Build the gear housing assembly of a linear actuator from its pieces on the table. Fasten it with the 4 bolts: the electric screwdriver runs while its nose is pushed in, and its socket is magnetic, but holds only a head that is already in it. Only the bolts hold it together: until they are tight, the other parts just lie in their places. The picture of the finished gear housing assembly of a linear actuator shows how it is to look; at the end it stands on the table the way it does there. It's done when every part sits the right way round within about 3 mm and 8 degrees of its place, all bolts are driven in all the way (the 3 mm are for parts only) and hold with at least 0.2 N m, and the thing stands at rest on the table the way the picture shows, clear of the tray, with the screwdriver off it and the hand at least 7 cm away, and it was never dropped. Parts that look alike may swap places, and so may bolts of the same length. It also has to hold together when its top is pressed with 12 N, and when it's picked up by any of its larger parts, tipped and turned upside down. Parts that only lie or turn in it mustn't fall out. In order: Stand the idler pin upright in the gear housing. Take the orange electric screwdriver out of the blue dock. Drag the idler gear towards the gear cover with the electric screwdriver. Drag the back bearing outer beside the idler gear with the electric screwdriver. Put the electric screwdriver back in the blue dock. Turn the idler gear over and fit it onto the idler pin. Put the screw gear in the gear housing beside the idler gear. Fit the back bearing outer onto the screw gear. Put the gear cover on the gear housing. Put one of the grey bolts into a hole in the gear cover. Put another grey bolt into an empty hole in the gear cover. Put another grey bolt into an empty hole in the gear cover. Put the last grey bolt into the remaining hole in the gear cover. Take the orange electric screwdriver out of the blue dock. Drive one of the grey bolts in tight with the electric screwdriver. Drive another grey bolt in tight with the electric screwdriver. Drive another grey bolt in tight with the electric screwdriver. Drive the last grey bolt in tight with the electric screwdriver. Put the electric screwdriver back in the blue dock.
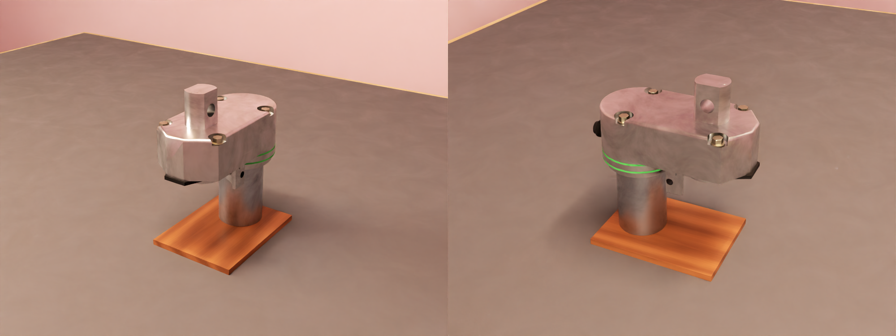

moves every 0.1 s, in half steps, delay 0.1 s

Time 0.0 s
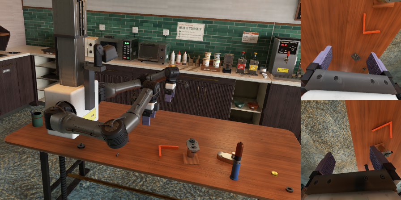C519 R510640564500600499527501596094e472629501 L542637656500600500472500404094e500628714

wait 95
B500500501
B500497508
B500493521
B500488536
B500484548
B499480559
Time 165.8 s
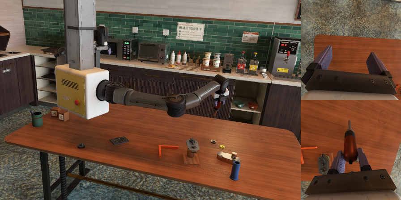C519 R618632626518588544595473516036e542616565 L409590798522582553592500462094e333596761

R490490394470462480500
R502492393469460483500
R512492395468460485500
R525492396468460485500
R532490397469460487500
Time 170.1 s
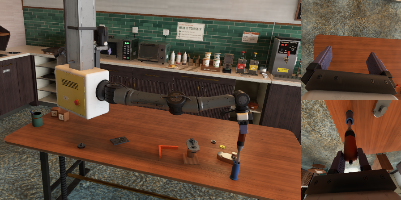C519 R636646557524596489529503596036e545615570 L409590798522582553592500462094e333596761

R500546500
R499544498
R499538498
R500530500
R501522502
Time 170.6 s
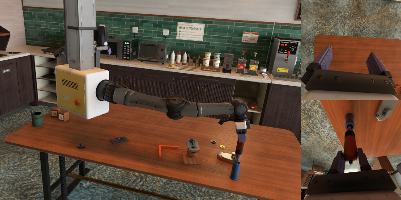C519 R636658557524596489529503596036e543620567 L409590799522582553592500462094e333596761

R502516499
hold
R500500500
hold
hold
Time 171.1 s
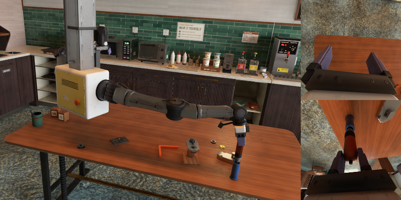C519 R636663557524596489529503596036e543621566 L409590799522582553592500462094e333596761

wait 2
R504500498
R504504498502500499500
R502508499
R501508497
R502508499
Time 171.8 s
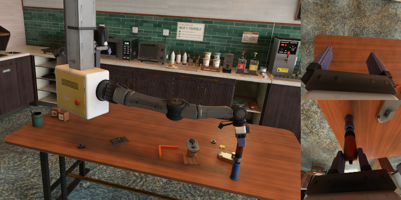C519 R637664557524596490529502596036e543622567 L409590799522582553592500462094e333596761

R500506500
R500504500
R499504498
R501504502
R500504500
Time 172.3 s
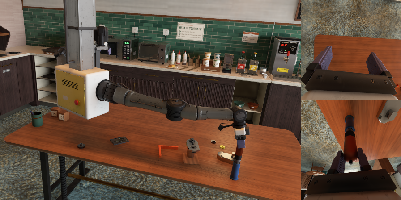C519 R637666557524596490529503596036e543622567 L409590799522582553592500462094e333596761

hold
R502498499
hold
hold
hold
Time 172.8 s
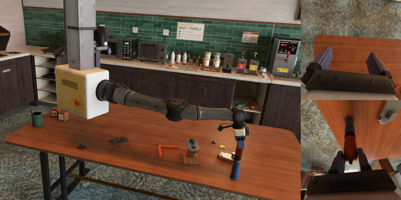C519 R637667557524597490529503596036e543623567 L409590799522582553592500462094e333596761

R502500499500500500522
hold
hold
hold
hold
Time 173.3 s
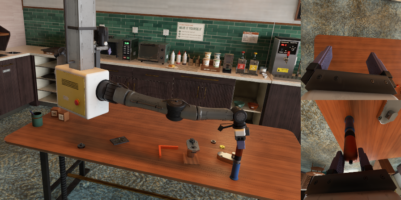C519 R637667557524597490529502596044e544623568 L409590799522582553592500462094e333596761

hold
hold
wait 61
R500492500
R500478500
R500462500
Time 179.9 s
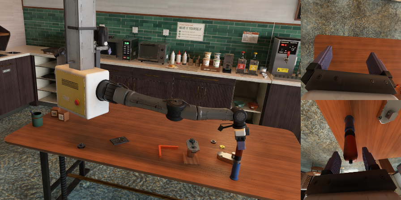C519 R637667557524597490529503596058e544623568 L409590799522582553592500462094e333596761

R502450499
R502444510504508498500
R506444534513526495500
R511462556519540490503
R514498574521546489500
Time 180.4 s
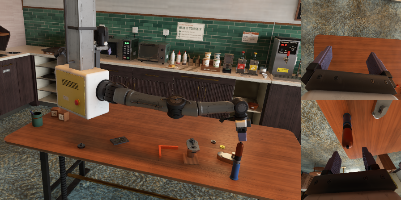C519 R637654560525596492536498593058e544619568 L409590798522582553592500462094e333596761

R515528581524548490500
R515540581527548491500
R514540574527548491493
R513538573527548491500e502510504
R510538570529546492500
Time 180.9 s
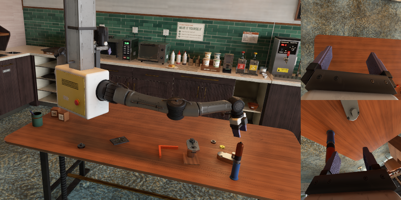C519 R641659580532595500571476566061e544622570 L409590799522582553592500462094e333596761

R511536567530546494500
R510534565531546496500
R511532567531546496500
R511532567533546497497
R510534565533546497500
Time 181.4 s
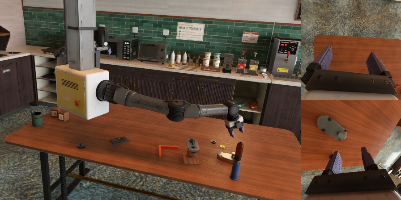C519 R644669598539591510589459522054e546626573 L409590799522582553592500462094e333596761

R508532566532544499500
R505532568532544499500
R503532568535544500500
R502532566535544500500
R499530570536542502500
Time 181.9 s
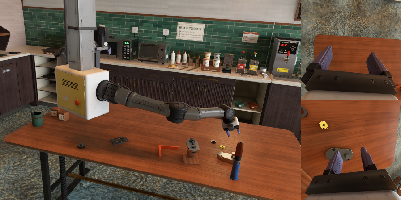C519 R645678616546587519587460472051e547631579 L409590799522582553592500462094e333596761

R496532573536540504500
R493534577538540503500
R493540575538540503500
R491548571537538506500
R493558560535536507500
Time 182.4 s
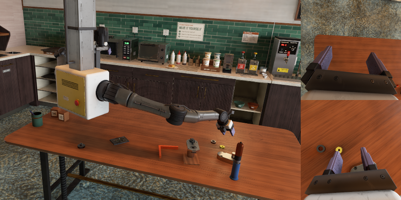C519 R644687635553580528569479431051e547638586 L409590799522582553592500462094e333596761

R495562544531530506500
R497558523523522503500
R499546509514514503500
R499534503
R500522500
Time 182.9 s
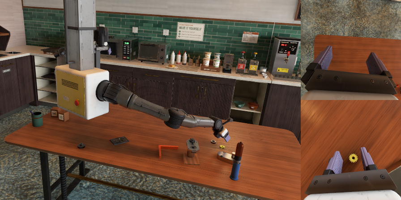C519 R643701645556575534551501414051e546646593 L409590799522582553592500462094e333596761

hold
R500502500500500500500
hold
R500500500
hold
hold
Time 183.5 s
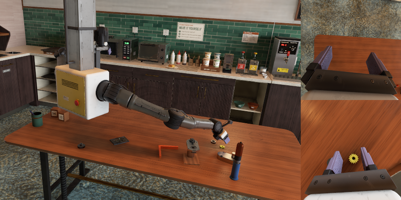C519 R643704646557575534550501414051e546648595 L409590799522582553592500462094e333596761

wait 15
R500510500
R500524500500496500500
R500536500500494500500
R502538499500494500500
R500534500500496500500
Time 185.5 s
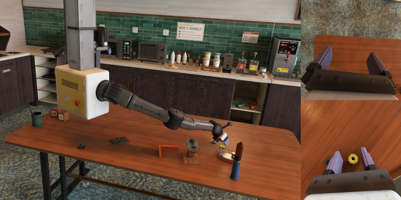C519 R643709645556575535552501415051e545650597 L409590799522582553592500462094e333596761

R500526500500496500500
R502516499
hold
hold
R500500500500500500460
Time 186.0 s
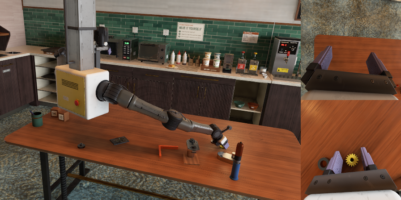C519 R643715645554575537555502416051e544653603 L409590799522582553592500462094e333596761

R500500500500500500460
R500500500500500500460
R500500500500500500460
R500500500500500500461
hold
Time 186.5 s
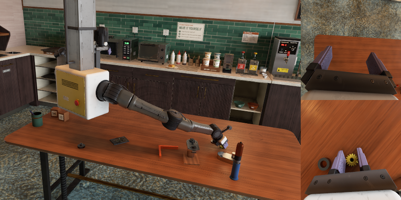C519 R643714646555575537555502416033e545653603 L409590799522582553592500462094e333596761

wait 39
R500498500
R500484500 L507504495499502498500
R498468501 L517510489497502497500
R494452501503500503500 L528516484496504495500
R486442508508500509500 L533520480496506495497
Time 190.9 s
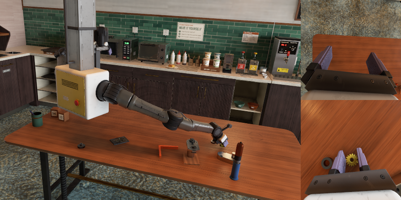C519 R643710646555575537555502416032e545651600 L412592797523582552592498461094e333597761

R463436525513500516500 L539526475493508494500
R439436541518498521500 L546528470492508492491
R421444549519498524500 L551530467492510491500
R412454553521498528500 L552532465491510489491e516508506
R406462560520498533500 L553532462488512488500
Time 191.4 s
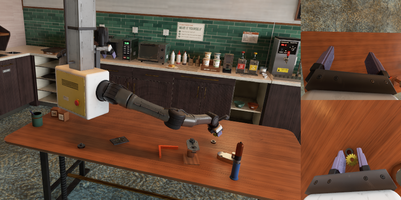C519 R629694654542577548553522418032e546643585 L423599790533583544588490454081e337599763

R405466562521498534500 L555530459487514486493
R405468562521500534500 L556532457487514486500
R404470560520500537500 L554532458487514486493
R401470559519498540500 L553532456487514486500
R402468561517498541500 L554530453487514486493
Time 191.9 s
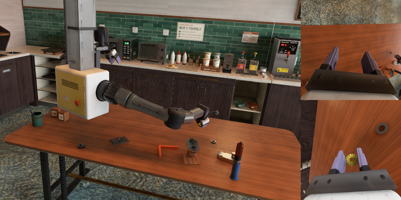C519 R604685670518577562541551425032e545640578 L437607779548583530580473446064e342603765

R405468562518498542500 L551528450487514486500e518516507
R405468564516496543500 L548528449487514486495
R403468563515496546500 L547528447487514486500
R402470561513496547500 L546528446487514486500
R403466558511496545500 L544524444487514484500
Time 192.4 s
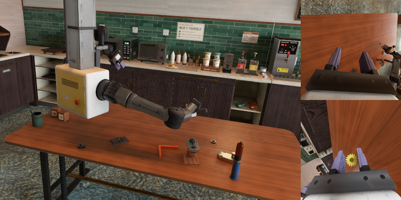C519 R579676686488568572518573434032e545640580 L450615766561578514569458441052e348609767

R403466558509496546500 L542524445487514486500
R402466561507494547500 L542522445487514486500e523520503
R404466560507494547500 L544522444490514487500
R403464558504492546500 L541524448490512487500
R404462556504490544500 L541524452491510489500
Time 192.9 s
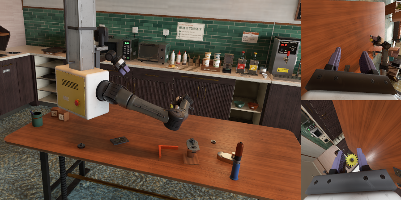C519 R553667701459552575488579439032e545646588 L462622751571570498555443438052e354615768

R406464555501490543500 L542528460491510489500
R404466556499490544500 L542528467492510491500
R404466556498488542500 L536526476494506492500
R406466555497488540500 L529522486496504495500
R406466555497488538500 L525520492497504497500
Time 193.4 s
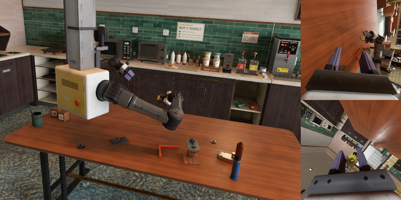C519 R528658716435531569465569436032e545653602 L472629742576564488545435439052e363622769

R406466555497488538500 L521516493
R409466556495486535500 L517514495499500498500
R411466555494486533500 L514512496
R412466555495486530500
R415466551495486528500 L502502499
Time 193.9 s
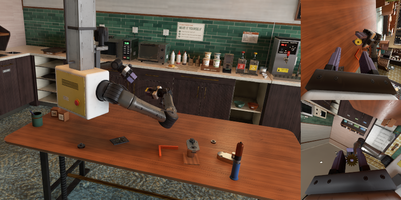C519 R504648731420510560453552428032e540659621 L477633741577562486543433439052e367626768

R425470543495488524500
R437476535496492517500
R454484524497494512500
R470490517498494510500
R486496508
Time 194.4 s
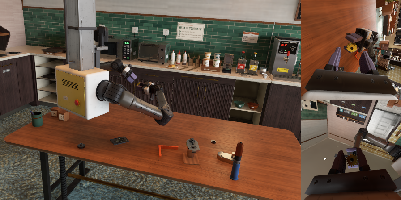C519 R487642741415498552452541422032e534662637 L477633741577562486543433439052e368626768

hold
hold
hold
hold
hold
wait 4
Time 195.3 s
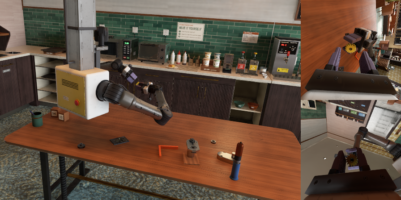C519 R486642741414497551452540422032e533662638 L477633741577562486543433439052e368626768

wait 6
L502502499
L507506497
L513512495
L517516493e514502498
Re496504502 L519518494
L520518496
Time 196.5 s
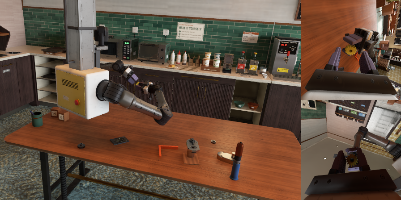C519 R486642741414497551452540422032e533662638 L480635740577562486543433439052e370626768

L518518497500498500500
L516512496
L514512496
hold
hold
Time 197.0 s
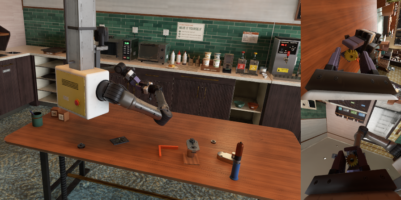C519 R486642741414497551452540422032e533663638 L484639739577562487544433440052e374629768

L501498502500500500460
L501500502500500500460
L500500500500500500460
hold
L500500500500500500460
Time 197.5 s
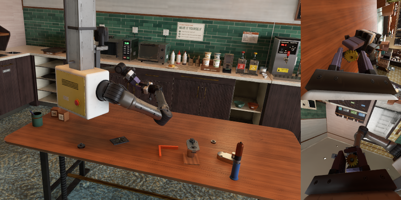C519 R486642741414497551452540422032e533663638 L484639739577562487544433440038e374629768

L500500500500500500466
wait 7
R500500500500500500515
hold
hold
hold
hold
hold
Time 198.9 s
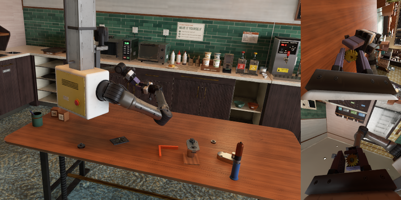C519 R486642741414497551452540422040e533663638 L484639739577562487543433440033e374629768

hold
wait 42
R507500497 L494494502
R521500487 L482486503
R536500478499502498500 L476482504
R547502472498504494500 L477484503
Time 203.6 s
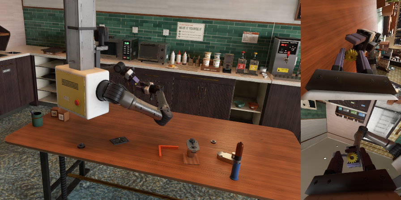C519 R489642739414497551452540422047e533662637 L482637739577562487544433440033e373628768

R561500463497508488500 L486488502
R576494453492516477500
R584488443490522467500
R586482437488524462500
R584478436486526458500
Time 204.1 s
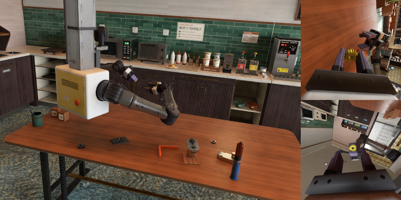C519 R507640728423516562450545426047e542654622 L479635740577562487543433440033e370627768

R583476434485526454500
R582476433484526452500
R580476433482526451500
R580474433482526451500
R580474433482526451500
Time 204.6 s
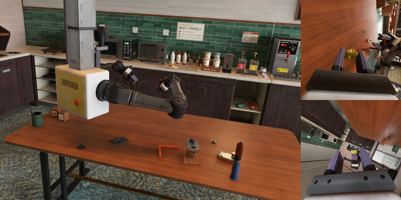C519 R529634710455553572454555430047e550633600 L479635740577562486543433440033e370627768

R582474433480524452500
R583472430478522453500
R583472430479522455500
R581472429478520457500
R572474435481516465500
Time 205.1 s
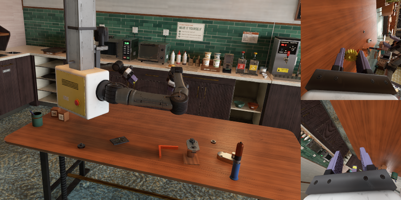C519 R551627692498576565464560428047e549620586 L479635740577562486543433440033e370627768

R562476446484512472500
R546482459489510479500
R530488472492506486500
R515494485495504493500
R506498493
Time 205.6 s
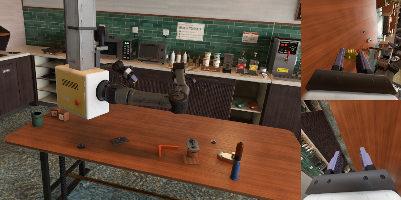C519 R563623680520581555470558424047e548617579 L479635740577562487543433440033e370627768

R502500499499500498500
hold
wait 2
B500500499
B501501493
B504502483
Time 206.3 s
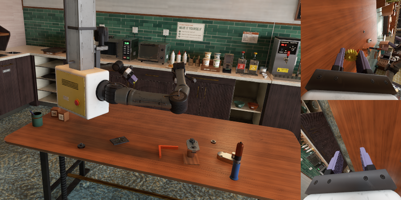C519 R564622679521581554470558424047e548617579 L479635740577562486543433440033e370627768

B506502472
B508503462
B510505453
B512506444
B514507437
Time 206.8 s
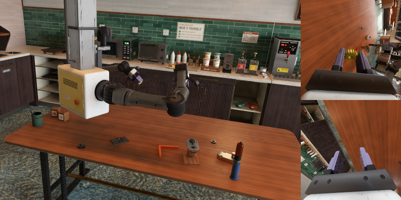C519 R569622665527581552462558428047e542617567 L492635734575562478536433435033e386627775

B515509430
B516510425
B516511422
B515513419
B515515417
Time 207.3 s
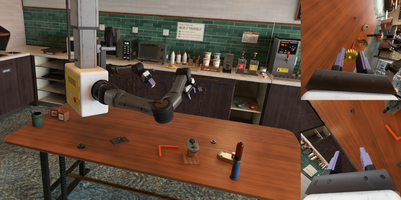C519 R574622631539581543444558440047e522617543 L517635718567562459519433428033e425627784

B515515418
B514515420
B512516422
B510516426
B508514431
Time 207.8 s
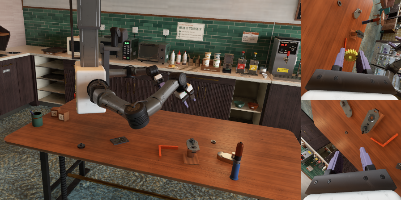C519 R566622593550581530429558460047e490617524 L537635693552562441496433426033e469627783

B507513438
B505512445
B504510454
B503508464
B502506474
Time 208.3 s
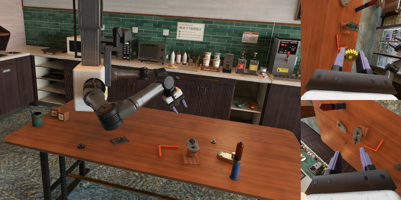C519 R550622568555581518422558476047e462617518 L544635672538562432480433428033e497627775

B501503484
B500501492
B500502493
B501503486
B502505475
